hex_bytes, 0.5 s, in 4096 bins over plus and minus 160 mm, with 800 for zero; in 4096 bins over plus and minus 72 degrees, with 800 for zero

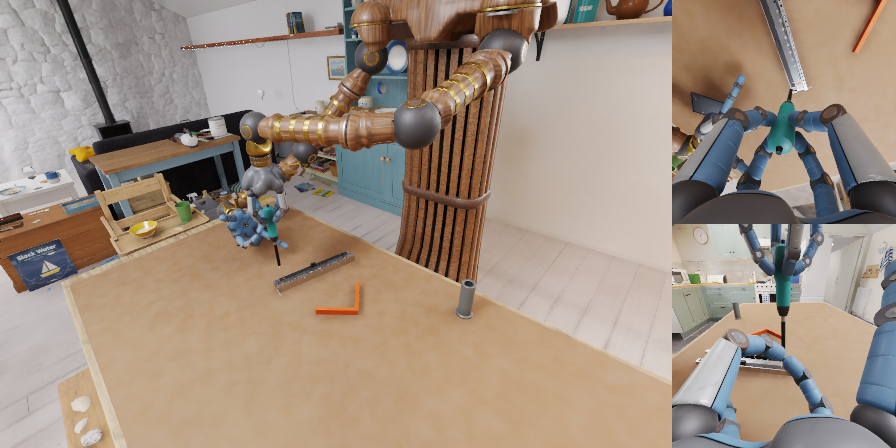R -317 585 1000, 64 0 -77, -54 71 -45, 3, tips 0 -11 163, 146 0 157, 0 12 163, -143 0 160. L -241 467 911, -5 99 11, 82 10 -56, 29, tips 0 22 177, 24 -4 179, -3 -26 180, -24 1 175. Base. Camera 737, -4 49 87, 100 7 0

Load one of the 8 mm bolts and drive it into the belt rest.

8047FE7FE800800800FB98008008008008008008008008008008008007D382C961800800800EDB800800800800800800800800800800800800800800800
